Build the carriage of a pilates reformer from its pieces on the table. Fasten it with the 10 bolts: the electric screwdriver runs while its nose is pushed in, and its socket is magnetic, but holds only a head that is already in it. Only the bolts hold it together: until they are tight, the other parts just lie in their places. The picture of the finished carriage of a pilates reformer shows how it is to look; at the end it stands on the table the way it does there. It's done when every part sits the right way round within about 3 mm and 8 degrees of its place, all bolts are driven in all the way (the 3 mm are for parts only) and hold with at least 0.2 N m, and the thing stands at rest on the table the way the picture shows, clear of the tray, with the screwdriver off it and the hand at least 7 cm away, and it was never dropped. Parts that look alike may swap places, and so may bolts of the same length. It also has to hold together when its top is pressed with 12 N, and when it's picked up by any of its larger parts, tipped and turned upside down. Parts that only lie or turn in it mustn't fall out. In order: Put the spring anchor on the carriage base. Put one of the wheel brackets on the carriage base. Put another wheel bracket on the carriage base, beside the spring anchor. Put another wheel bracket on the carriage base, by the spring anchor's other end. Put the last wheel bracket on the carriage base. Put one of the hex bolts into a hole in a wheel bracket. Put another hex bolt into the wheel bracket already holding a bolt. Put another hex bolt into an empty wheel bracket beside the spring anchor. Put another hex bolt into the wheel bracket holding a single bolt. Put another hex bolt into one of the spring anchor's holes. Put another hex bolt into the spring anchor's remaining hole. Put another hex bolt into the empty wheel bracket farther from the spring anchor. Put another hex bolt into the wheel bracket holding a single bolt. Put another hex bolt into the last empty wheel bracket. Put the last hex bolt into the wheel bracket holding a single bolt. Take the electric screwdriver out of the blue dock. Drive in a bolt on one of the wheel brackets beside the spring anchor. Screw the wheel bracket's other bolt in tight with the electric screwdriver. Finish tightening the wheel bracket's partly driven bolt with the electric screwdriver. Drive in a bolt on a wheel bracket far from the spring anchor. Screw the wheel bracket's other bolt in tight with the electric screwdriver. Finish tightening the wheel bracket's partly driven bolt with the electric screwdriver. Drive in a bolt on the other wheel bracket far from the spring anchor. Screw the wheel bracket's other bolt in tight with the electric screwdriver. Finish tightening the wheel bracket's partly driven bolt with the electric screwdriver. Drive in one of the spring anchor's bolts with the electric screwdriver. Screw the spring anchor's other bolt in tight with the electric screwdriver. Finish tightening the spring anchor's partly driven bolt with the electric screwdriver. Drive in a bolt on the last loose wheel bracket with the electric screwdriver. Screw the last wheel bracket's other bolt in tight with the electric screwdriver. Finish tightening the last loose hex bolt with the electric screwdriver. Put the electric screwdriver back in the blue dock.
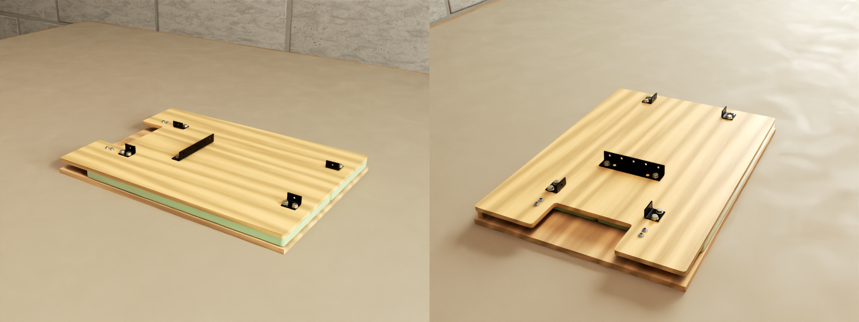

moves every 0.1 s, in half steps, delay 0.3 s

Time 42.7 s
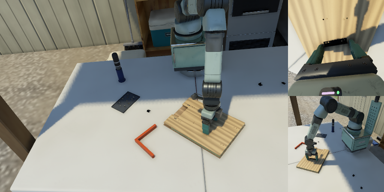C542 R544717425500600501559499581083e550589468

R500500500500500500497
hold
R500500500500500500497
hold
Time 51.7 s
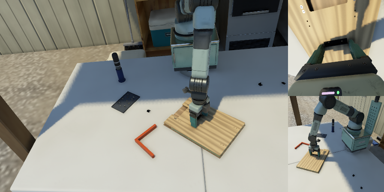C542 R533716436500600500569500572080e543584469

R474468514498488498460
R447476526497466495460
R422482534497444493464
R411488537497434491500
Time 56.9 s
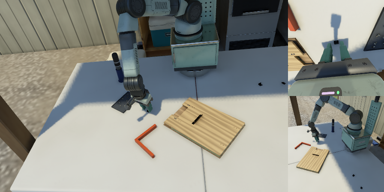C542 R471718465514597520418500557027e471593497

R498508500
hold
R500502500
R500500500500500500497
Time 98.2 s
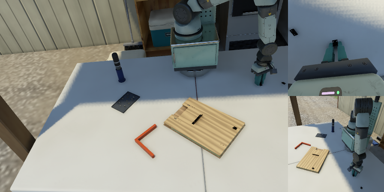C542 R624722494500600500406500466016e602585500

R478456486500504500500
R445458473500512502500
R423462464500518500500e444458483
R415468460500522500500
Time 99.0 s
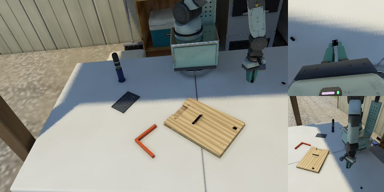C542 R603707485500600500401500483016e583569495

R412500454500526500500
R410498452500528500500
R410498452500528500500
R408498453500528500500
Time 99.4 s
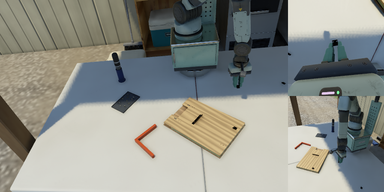C542 R586706476500600500400500502016e573568490

R407498457500528502500
R411502458500528502500
R412504456500528500500
R412504456498528500500e429508487
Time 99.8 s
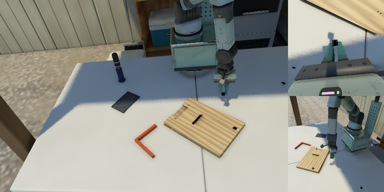C542 R563705465500600500403500526016e552568482

R409504458498528502500
R407504459500528500500
R409504458500528500500
R409506458500526500500
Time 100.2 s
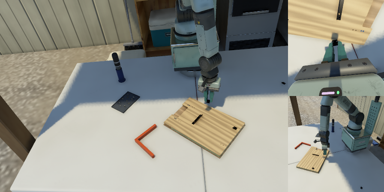C542 R546706457500600500410500544016e539569479

R411510458500524500500
R411516460500524502500e444528495
R424522466500518502500
R457526479
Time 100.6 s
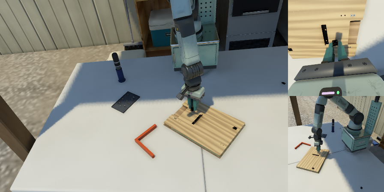C542 R526707447500600500421500561016e522573478

R481524489498502500500
hold
R498502500
hold
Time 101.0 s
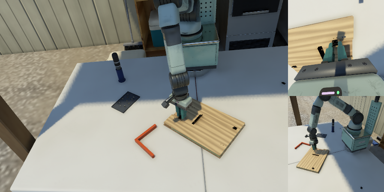C542 R513712441500600500428500569016e511579477

hold
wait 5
R500504500502502500500
R502510502
R502514502500502500500
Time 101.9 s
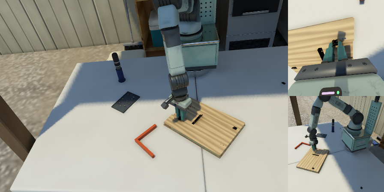C542 R512713441500600499428500569016e511580476

R500514500
R498512500
R500508500
R500504500
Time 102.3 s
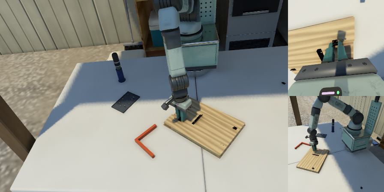C542 R512715441500600500429500570016e511582475

hold
hold
hold
hold
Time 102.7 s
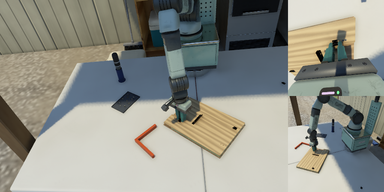C542 R512717441500600500429500570016e511583474

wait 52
R500500500500500500508
hold
hold
hold
R500498500
R500492500
R500482500
R500470500
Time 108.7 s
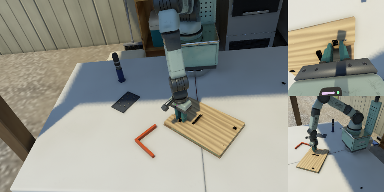C542 R512717441500600500429500570024e511583474

R506466503500500500503
R517466507500502500500
R540472514
R572482521500502500500e561472501
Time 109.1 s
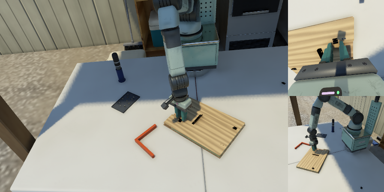C542 R512712441500600500429500570024e511579477

R595488527500504500500
R597490529500506500500
R594492531500506500500
R596494531500506500500
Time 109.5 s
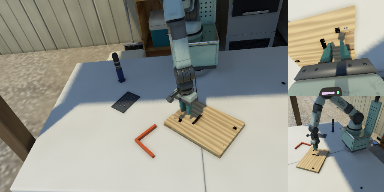C542 R525707445500600500430500571027e523573478

R596498531502506498500
R596500533502506498500
R594500531500506500500
R593502529500506500500
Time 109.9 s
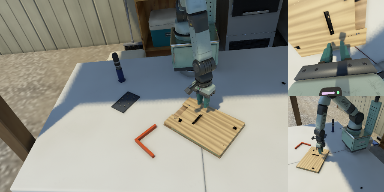C542 R546705452500600500434500575027e540570479

R595502529500506500500
R596502531500506500500
R596502531500508500500
R596502533500508500500
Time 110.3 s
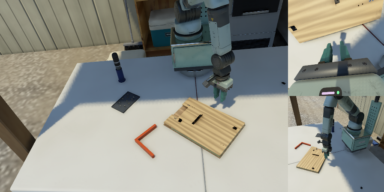C542 R564705458500600500437500577027e553569481

R594502533500506500500e574506534
R598500534500506498500
R598498532500506498500
R598498534500506500500
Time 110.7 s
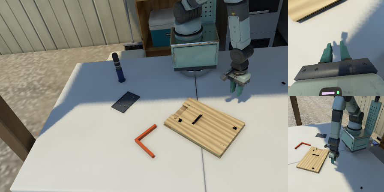C542 R585706465499600500441500581027e570570486

R592498535500506500500
R593500537500506500500
R591504537500506500500e558518543
R593506537500506500500
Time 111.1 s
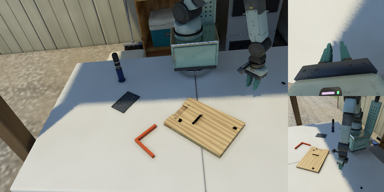C542 R610705473500600500446500584027e588572497

R592504535500506500500
R594506533500506498500
R592512531500506498500
R590518530500504500500
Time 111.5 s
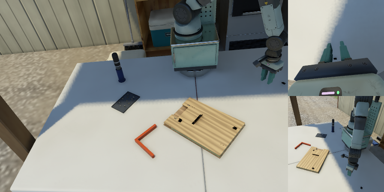C542 R628706480499600500449500586027e598575504

R581524527500502500500
R548528516
R519524505
R506512501
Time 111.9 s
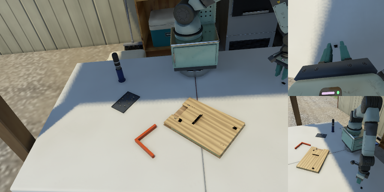C542 R651709488499600500453500588027e610586512

R502502500
hold
hold
hold
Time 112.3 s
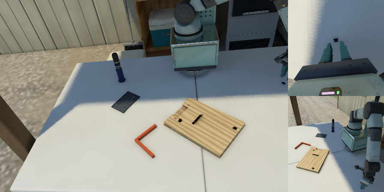C542 R655713489500600500453500588027e612589513

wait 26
R500502500
R498508500
R496514501
R496522501
R498530502
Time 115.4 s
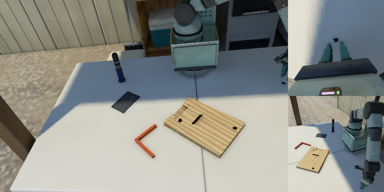C542 R655713489500600500453500588027e612589513

R500528502
R500522502
R500516500
R502510498
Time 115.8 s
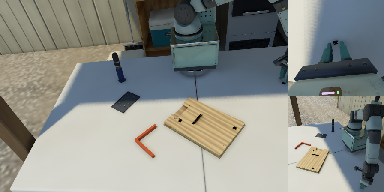C542 R654718489500600500453500588027e614592512

R502506498
hold
R500502500
R500502500500502500497
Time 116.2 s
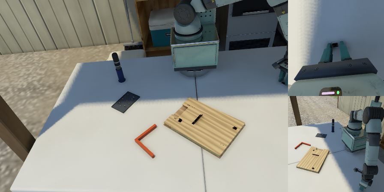C542 R654722489500600500453500588027e615595511

hold
R500500500500500500497
hold
R500500500500500500497
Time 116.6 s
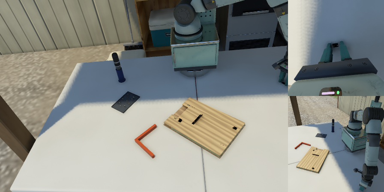C542 R655722489500600500453500589024e615596511

hold
R500500500500500500497
hold
R498500500500500500497
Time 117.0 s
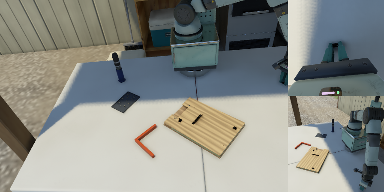C542 R655722489500600500454500589018e615596511

hold
R500500500
hold
hold
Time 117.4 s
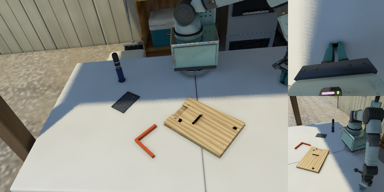C542 R654722489500600500454500589016e615596511

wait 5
R500490500e501492508
R498480500
R494466497
R486456496
R461458490500498500500
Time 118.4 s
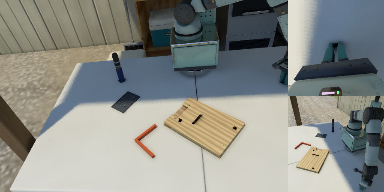C542 R654721489500600500454500589016e615595512

R434462482500496500500
R416470479500494500500
R412478482500494500500
R408484482502494502500
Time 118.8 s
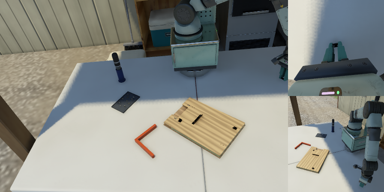C542 R648712487500600500453500588016e608584510

R406490479502492502500
R404494477500492500500
R405496475500492500500
R411498476500494500500
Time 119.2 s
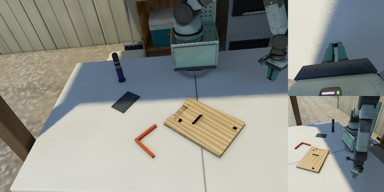C542 R628707483500600500449500586016e597575504

R409500474500494500500
R409498474500492502500
R409496474500492502500
R408498478500492500500
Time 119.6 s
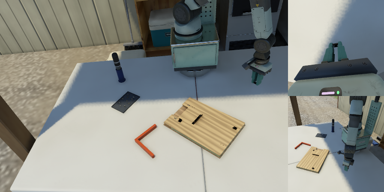C542 R610707478500600500444500583016e589572498

R406500481500494500500
R406502479500494500500
R407500475500492500500
R405498475500492502500
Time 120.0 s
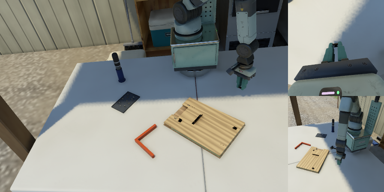C542 R590706473500600500439500580016e575569490

R406498477500494502500
R408502480500494500500
R408506482500492500500
R408508480500492500500
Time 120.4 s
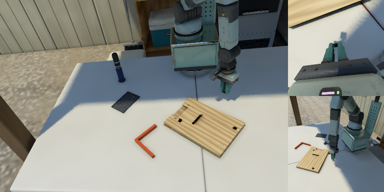C542 R569706468500600500435500576016e560568484

R412510478500494500500
R410512478500494502500
R412514482
R437520486500498500500
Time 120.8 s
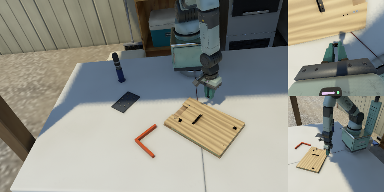C542 R546708463500600500431500572016e538569479

R467526493
R488518496
hold
hold
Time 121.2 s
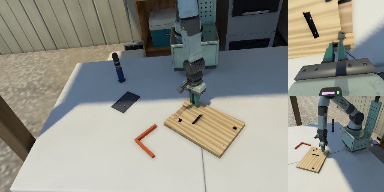C542 R531711460500600500429500570016e527572477

hold
hold
hold
hold
